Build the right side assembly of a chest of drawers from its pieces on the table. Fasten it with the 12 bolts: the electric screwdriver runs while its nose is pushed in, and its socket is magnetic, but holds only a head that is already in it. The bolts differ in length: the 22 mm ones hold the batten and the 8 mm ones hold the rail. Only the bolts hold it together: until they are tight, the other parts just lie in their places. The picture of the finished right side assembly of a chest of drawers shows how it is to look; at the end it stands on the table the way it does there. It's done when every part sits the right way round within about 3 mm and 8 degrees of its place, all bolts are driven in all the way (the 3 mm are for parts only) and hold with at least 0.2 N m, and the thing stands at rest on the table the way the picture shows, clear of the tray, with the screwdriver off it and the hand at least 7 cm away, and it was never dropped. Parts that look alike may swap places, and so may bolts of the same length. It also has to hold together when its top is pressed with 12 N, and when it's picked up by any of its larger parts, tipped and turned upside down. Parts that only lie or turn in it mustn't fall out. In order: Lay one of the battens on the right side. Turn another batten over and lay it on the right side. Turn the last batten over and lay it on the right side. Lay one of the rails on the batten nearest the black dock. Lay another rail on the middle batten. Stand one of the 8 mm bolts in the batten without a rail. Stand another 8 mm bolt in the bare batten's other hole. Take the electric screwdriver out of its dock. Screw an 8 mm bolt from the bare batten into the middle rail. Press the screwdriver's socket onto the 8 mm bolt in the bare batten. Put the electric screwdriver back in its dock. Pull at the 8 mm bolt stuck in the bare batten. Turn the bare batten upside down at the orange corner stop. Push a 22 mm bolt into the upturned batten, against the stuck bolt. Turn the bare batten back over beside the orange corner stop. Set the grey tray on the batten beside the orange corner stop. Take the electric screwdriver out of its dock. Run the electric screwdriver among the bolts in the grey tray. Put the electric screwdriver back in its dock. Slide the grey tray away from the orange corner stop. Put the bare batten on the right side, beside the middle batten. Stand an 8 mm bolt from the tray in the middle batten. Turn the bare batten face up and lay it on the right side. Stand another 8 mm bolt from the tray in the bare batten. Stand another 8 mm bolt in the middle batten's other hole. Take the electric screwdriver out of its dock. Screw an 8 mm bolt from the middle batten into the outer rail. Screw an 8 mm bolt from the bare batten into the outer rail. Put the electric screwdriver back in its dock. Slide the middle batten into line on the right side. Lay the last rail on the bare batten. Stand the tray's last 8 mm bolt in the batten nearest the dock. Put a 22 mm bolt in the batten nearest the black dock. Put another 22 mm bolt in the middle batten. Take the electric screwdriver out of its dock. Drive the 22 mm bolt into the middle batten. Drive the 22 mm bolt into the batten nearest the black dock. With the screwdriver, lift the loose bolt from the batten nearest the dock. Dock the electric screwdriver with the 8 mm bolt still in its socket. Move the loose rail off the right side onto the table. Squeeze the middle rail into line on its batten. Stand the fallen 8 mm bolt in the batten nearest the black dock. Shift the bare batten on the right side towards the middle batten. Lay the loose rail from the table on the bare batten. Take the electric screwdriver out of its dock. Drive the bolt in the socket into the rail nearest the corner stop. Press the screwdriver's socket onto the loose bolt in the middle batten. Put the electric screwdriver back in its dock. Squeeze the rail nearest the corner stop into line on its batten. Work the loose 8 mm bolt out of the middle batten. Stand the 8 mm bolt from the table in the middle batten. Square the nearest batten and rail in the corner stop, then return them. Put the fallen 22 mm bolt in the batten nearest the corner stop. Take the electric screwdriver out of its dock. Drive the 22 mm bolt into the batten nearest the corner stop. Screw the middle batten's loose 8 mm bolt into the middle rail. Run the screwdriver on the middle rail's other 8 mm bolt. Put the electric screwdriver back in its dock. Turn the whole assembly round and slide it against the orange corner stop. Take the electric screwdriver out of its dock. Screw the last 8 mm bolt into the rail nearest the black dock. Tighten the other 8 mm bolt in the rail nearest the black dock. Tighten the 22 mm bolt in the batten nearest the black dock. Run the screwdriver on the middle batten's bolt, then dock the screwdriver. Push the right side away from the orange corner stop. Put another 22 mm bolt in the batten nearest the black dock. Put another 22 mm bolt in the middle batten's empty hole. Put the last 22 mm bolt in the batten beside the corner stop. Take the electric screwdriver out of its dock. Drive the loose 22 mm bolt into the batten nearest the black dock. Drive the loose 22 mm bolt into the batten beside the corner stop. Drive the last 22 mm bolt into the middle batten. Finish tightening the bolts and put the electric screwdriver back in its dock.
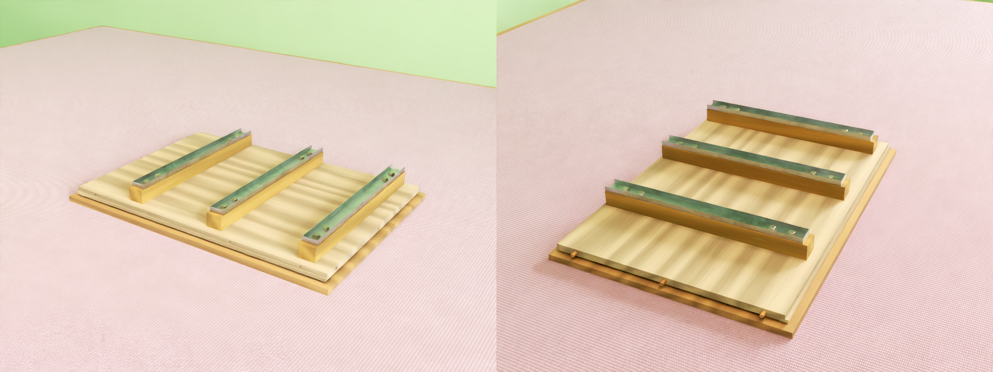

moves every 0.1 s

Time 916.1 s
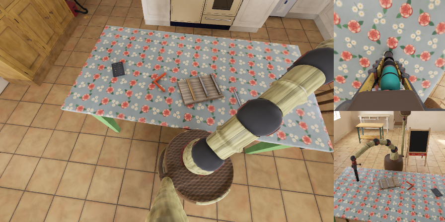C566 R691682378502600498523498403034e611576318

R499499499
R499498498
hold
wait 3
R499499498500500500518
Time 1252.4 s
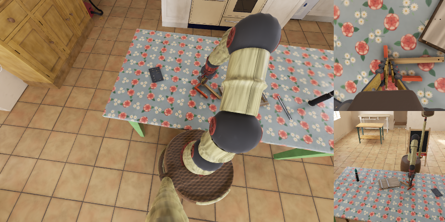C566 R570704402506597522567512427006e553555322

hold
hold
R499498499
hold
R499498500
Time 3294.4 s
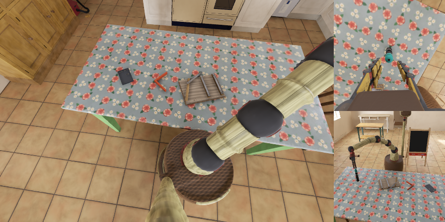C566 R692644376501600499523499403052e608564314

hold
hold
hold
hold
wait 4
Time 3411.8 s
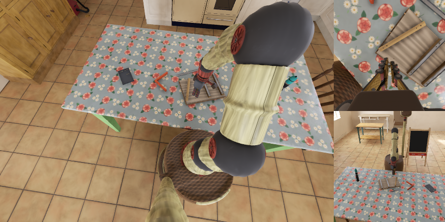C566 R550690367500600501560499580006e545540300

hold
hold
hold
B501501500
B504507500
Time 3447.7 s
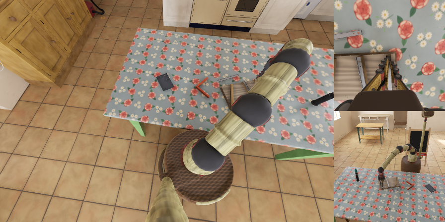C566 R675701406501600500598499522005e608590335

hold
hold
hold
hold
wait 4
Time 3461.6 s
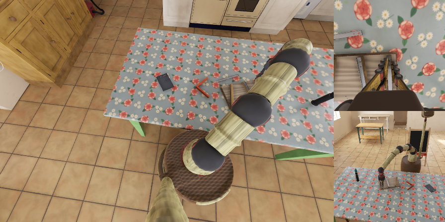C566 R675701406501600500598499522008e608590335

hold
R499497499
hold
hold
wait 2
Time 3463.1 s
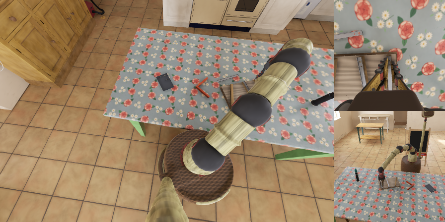C566 R675700406501600500598499522008e608589335

hold
hold
hold
hold
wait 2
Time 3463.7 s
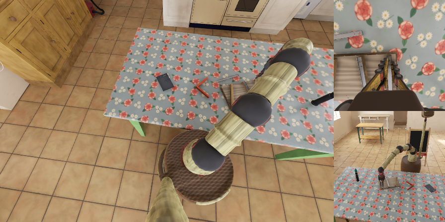C566 R675700406501600500598499522008e608589335

hold
hold
hold
hold
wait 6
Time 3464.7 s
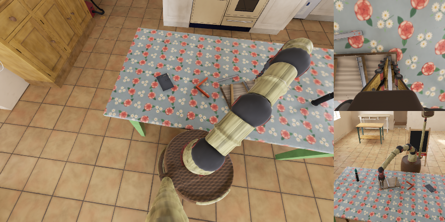C566 R675700406501600500598499522008e608589335

hold
hold
hold
hold
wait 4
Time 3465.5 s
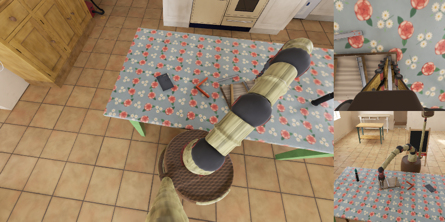C566 R675700406501600500598499522008e608589335

hold
hold
hold
hold
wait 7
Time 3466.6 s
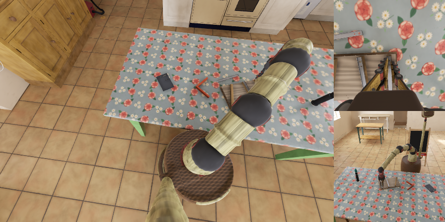C566 R675700406501600500598499522008e608589335

hold
hold
hold
hold
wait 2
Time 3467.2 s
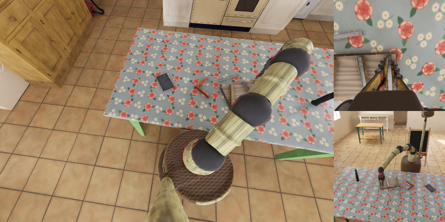C566 R675700406501600500598499522008e608589335

hold
hold
hold
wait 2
R499497498
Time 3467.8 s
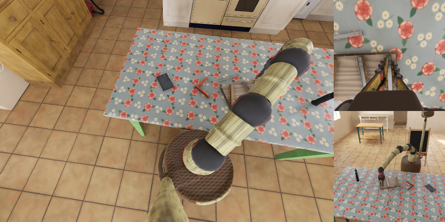C566 R675700406501600500598499522008e608589335

R499494498
R499490499
R499486499
R499485498
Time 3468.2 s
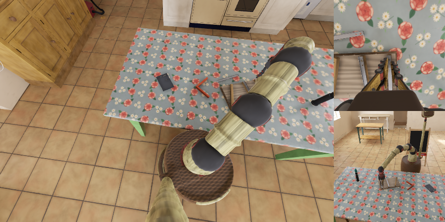C566 R675697406501600500598499522008e607588334

R499485498
R499488499
R499492499
R500496499
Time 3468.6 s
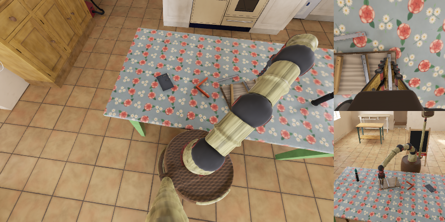C566 R675693406501600500598499522008e606585334

hold
hold
hold
hold
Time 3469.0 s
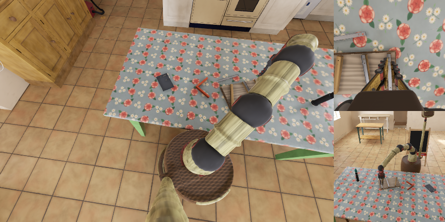C566 R675693406501600500598499522008e607586333

hold
R496497497
R492497495500501500537
R485495491500503500500
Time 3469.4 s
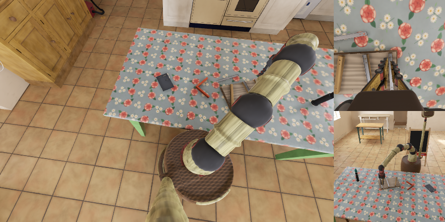C566 R673693405501600500598499521008e606584333

R477494486500505500500
R469494481501506500500
R463496476500507500500
R459495474500509500500
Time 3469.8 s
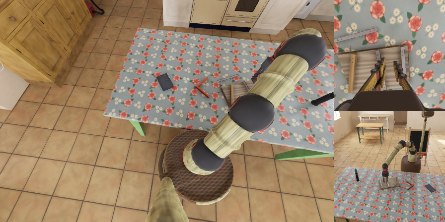C566 R661692398502600501599498513024e598572328

R457495474500509501500
R456495475500509501500
R455497475499509501500
R456496475499509501500
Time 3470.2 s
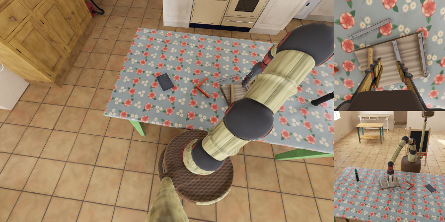C566 R641690386502600501600498498045e588560320

R457495474499509501500
R460497476499508501500
R465502479500506501500
R474506485500505501500
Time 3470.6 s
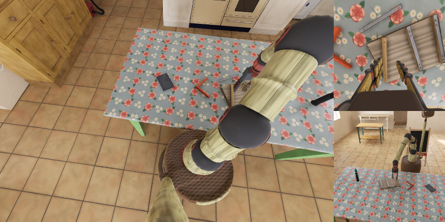C566 R626691377502600501599499487045e579552314

R483508490
R491507495499502501500
R495505497
R498502498500500500500
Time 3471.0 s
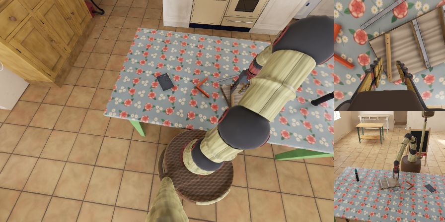C566 R622694375501600500599499484045e577552314

hold
hold
hold
hold
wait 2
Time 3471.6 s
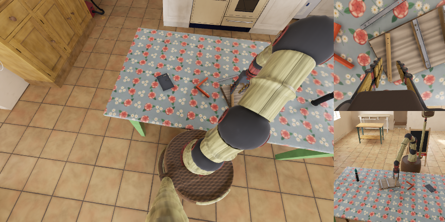C566 R622694375501600500599499484045e577552314

hold
hold
hold
hold
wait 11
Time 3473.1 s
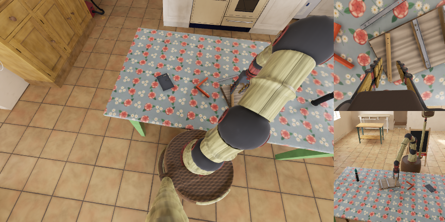C566 R622694375501600500599499484045e577552314

hold
hold
hold
hold
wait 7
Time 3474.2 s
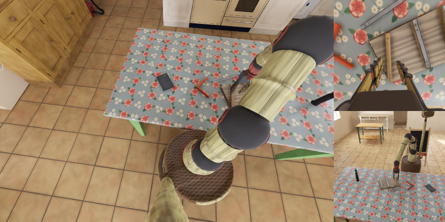C566 R622694375501600500599499484045e577552314

hold
hold
hold
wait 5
R499499499500500500490
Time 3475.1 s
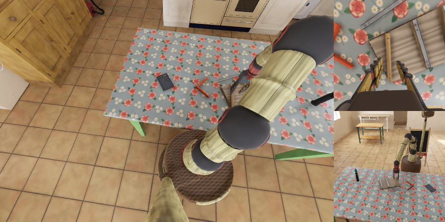C566 R622694375501600500599499484045e577552314

R499501499
R499504499
R499508498
R498512498
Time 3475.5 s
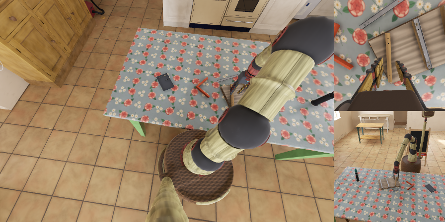C566 R622697375501600500599499484036e578553315

R498514498500500500492
R498514499
R498512499
R498510499
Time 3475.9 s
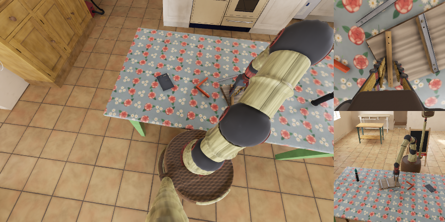C566 R621703375501600500599499484028e579556317

R499507499
R499505499
R499503499
R499501499
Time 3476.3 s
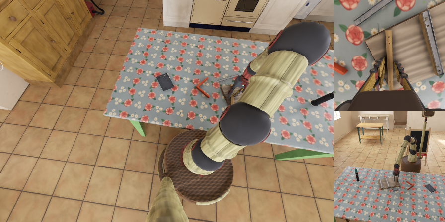C566 R621707375501600500599499484028e580558319

hold
hold
hold
hold
hold
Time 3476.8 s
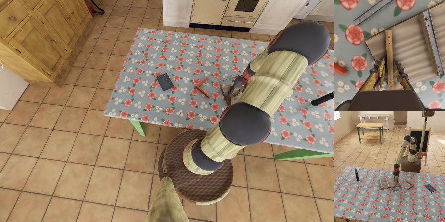C566 R621707375501600500599499484028e580558319

hold
hold
hold
hold
hold
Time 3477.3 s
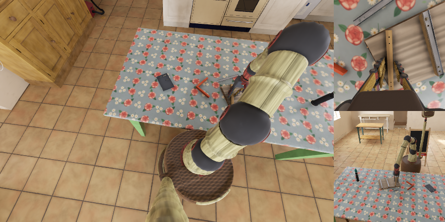C566 R621707375501600500599499484028e580558319

hold
hold
hold
hold
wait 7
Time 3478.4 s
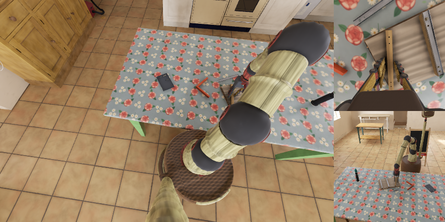C566 R621707375501600500599499484028e580558319

hold
hold
hold
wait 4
R500498499501500500472
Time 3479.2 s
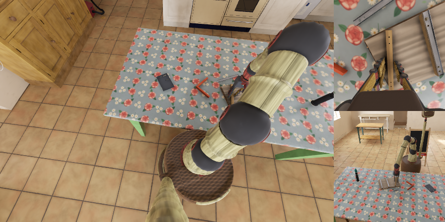C566 R621707375501600500599499484028e580558319

hold
hold
hold
hold
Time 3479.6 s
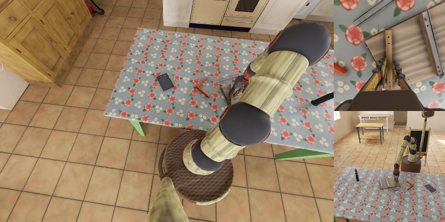C566 R621707375501600501599499484017e580558318

hold
hold
hold
hold
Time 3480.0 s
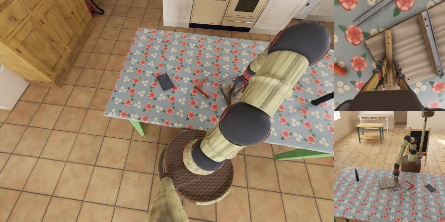C566 R621707375501600501599499484016e580558318

hold
hold
hold
hold
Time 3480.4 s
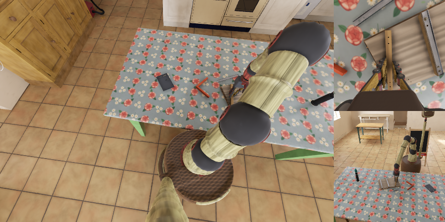C566 R621707375501600501599499484016e580558318

hold
hold
R499495499
R499490499500499500500
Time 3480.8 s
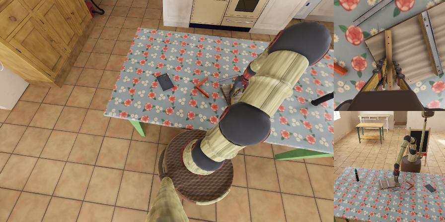C566 R621706375501600501599499484016e580558318

R499484498
R500479498500499500500
R503477499500495500500
R508478500500491500500
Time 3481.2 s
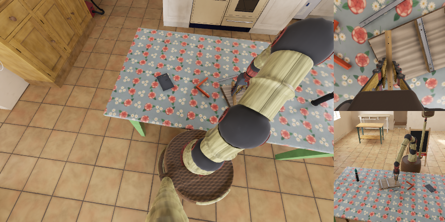C566 R622698375501600501599499490016e578554315

R512485500499486500500
R515493500500482500500
R515503500500481500500
R514509500500483500500
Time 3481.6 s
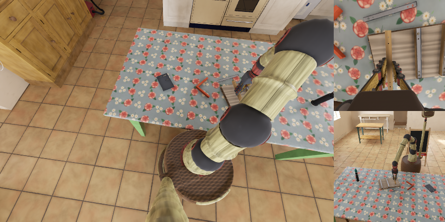C566 R628697376501600501599499515016e581554315

R508513499500489500500
R504514499500495499500
R501511499
R499507499
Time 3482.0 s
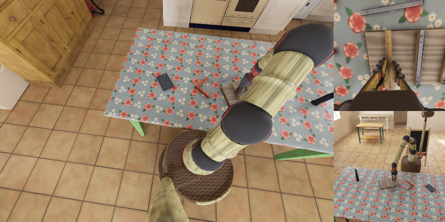C566 R630703376501600500597499522016e584558318

R499503499501500500500
R500500499
hold
hold
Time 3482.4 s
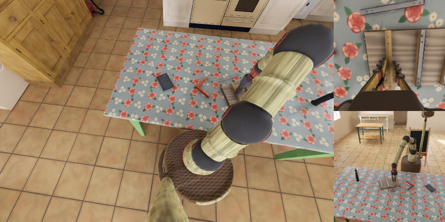C566 R630704376501600501597499522016e584559318

hold
hold
hold
hold
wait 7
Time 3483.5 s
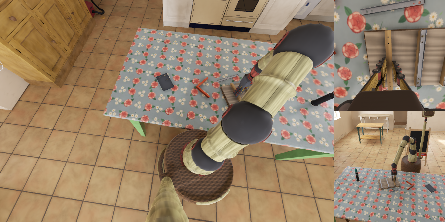C566 R630704376501600501597499522016e584559318

hold
hold
hold
hold
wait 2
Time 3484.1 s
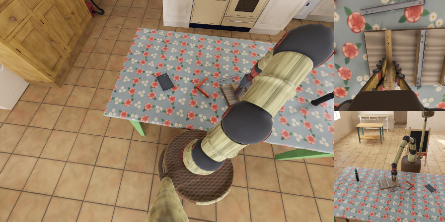C566 R630704376501600501597499522016e584559318

hold
hold
hold
hold
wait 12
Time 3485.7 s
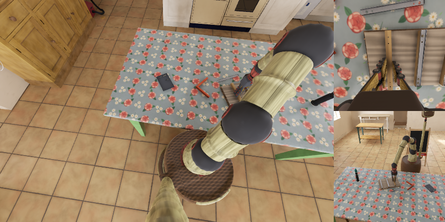C566 R630704376501600501597499522016e584559318

hold
hold
hold
hold
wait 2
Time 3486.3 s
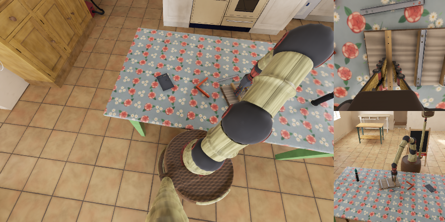C566 R630704376501600501597499522016e584559318

hold
hold
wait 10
R500499499
R501500499
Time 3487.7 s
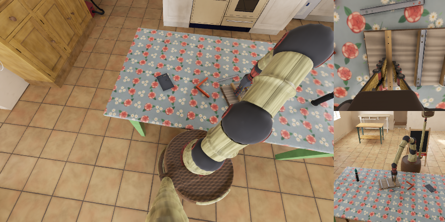C566 R630704376501600501597499522016e584559318

R501501499
hold
R500500499
hold
